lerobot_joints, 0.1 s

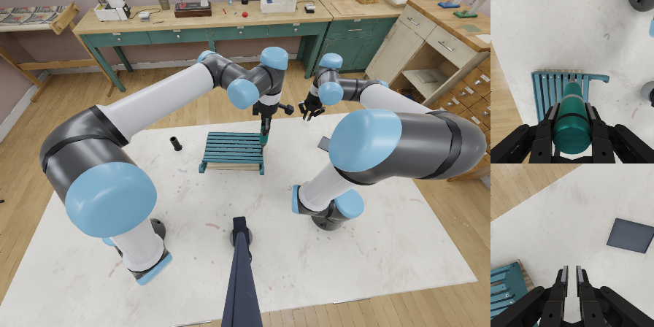R joints -15 -3 115 112 90 13, 518 -400 200, 1 0 -100, -46 -89 -1, 12. L joints 48 19 74 93 90 130, 380 -142 302, 0 0 -100, -99 14 0, 39. Camera -94 -7 847, 49 -6 -87, -11 -99 0
{"right_j1.pos": -14.6, "right_j2.pos": -3.4, "right_j3.pos": 115.5, "right_j4.pos": 112.1, "right_j5.pos": 89.7, "right_j6.pos": 12.7, "right_grip.pos": 14, "left_j1.pos": 48.4, "left_j2.pos": 19.4, "left_j3.pos": 73.8, "left_j4.pos": 93.2, "left_j5.pos": 90.0, "left_j6.pos": 130.2, "left_grip.pos": 45}

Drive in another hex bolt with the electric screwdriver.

{"right_j1.pos": -14.6, "right_j2.pos": -3.4, "right_j3.pos": 115.4, "right_j4.pos": 112.1, "right_j5.pos": 89.7, "right_j6.pos": 12.6, "right_grip.pos": 14, "left_j1.pos": 48.4, "left_j2.pos": 19.5, "left_j3.pos": 74.2, "left_j4.pos": 93.6, "left_j5.pos": 90.1, "left_j6.pos": 130.2, "left_grip.pos": 34}
